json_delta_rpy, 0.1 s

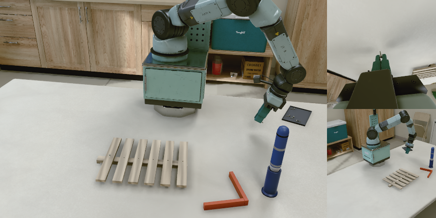R 151 351 66, -3 -38 -93, 100 -8 0, 6. Camera 1276 149 682, -87 -14 -47, -16 99 1

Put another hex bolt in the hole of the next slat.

{"arm": {"position": {"x": 15.5, "y": -16.7, "z": 2.3}, "rotation": {"roll": -2.1, "pitch": 0.4, "yaw": 0.3}, "grip": 0.00}}
